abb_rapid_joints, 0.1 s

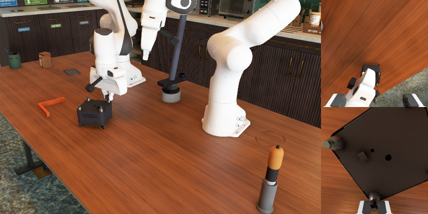R joints 3 13 42 146 -22 24 -125, 362 -20 868, 1 1 -100, 15 -99 -1, 9. L joints 32 -54 9 166 10 57 -14, 288 158 1085, 12 -13 -98, 73 68 0, 80. Camera 975 980 1368, -61 -66 -43, -74 67 1
T_ROB_R: MoveAbsJ [2.9,13.4,42.0,146.2,-22.0,24.0,-124.5], vmax, fine, tool0;
T_ROB_R: g_MoveTo 8.5;
T_ROB_L: MoveAbsJ [32.3,-53.7,8.7,166.4,10.1,57.2,-13.5], vmax, fine, tool0;
T_ROB_L: g_MoveTo 79.7;

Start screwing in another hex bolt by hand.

T_ROB_R: MoveAbsJ [7.2,12.8,38.1,146.5,-20.6,23.4,-106.2], vmax, fine, tool0;
T_ROB_R: g_MoveTo 7.1;
